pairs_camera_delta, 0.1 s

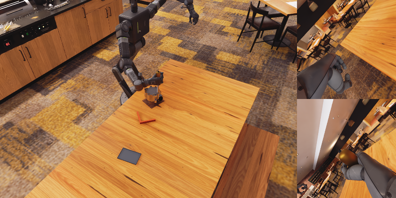R 110 -210 1829, 54 -63 56, 83 30 -48, 0, tips 35 64 102, 20 37 68, 5 37 68, -9 33 63, -22 32 60. L 452 -765 2282, 2 74 68, -59 -54 60, 7, tips 18 -31 106, 18 -63 108, 6 -44 74, -10 -40 66, -21 -39 60. Base. Camera 1383, -2 -74 -67

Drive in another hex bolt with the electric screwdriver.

R: position x=+1 y=+5 z=+4 rotation rx=+1.0 ry=-0.1 rz=+0.0 thumb thumb_x=-1 thumb_y=+2 thumb_z=-1 index index_x=+1 index_y=+7 index_z=-10 middle middle_x=+0 middle_y=+9 middle_z=-11 ring ring_x=-1 ring_y=+10 ring_z=-9 little little_x=+0 little_y=+10 little_z=-13 | L: position x=+0 y=+0 z=+0 rotation rx=+0.1 ry=+0.0 rz=-0.1 grip=-1 thumb thumb_x=+0 thumb_y=+0 thumb_z=-1 index index_x=+0 index_y=+1 index_z=+0 middle middle_x=+0 middle_y=+0 middle_z=+0 ring ring_x=+0 ring_y=+0 ring_z=+0 little little_x=+0 little_y=+0 little_z=+0 | base forward=+0 left=+0 turn_left=+0.0
